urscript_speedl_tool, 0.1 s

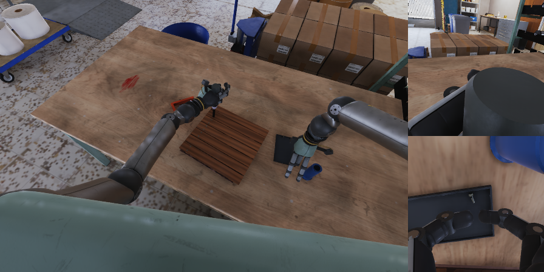R 393 735 332, -2 100 -5, -33 -5 -94, 5, tips 0 -12 129, 23 103 129, 0 10 131, -23 103 129. L 97 572 611, 74 -3 67, 67 -3 -74, 0, tips 0 -1 138, 23 31 53, 0 17 78, -23 34 48. Base. Camera 768, 0 86 52, 100 0 0

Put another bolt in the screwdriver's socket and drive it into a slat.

speedl(in_tool([0.000, 0.000, 0.000, 0.00, 0.00, 0.00]), a=5) # right
rq_move(244) # right
set_thumb([0.000, 0.000, 0.000]) # right
set_index([0.000, 0.000, 0.000]) # right
set_middle([0.000, 0.000, 0.000]) # right
set_ring([0.000, 0.000, 0.000]) # right
speedl(in_tool([0.000, 0.000, 0.000, 0.00, 0.00, 0.00]), a=5) # left
rq_move(255) # left
set_thumb([0.000, -0.015, -0.002]) # left
set_index([0.000, 0.000, 0.000]) # left
set_middle([0.000, 0.009, 0.010]) # left
set_ring([0.000, 0.000, 0.000]) # left
set_base([0.000, 0.000, 0.00])
